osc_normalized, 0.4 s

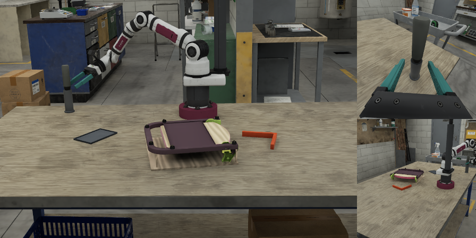R -103 -579 124, 61 -67 -42, -74 -67 0, 64. Camera 2108 45 635, -95 -6 -29, -5 100 -3

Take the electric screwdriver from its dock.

[0.132, -0.161, -0.003, 0.000, 0.000, 0.000, -0.59]
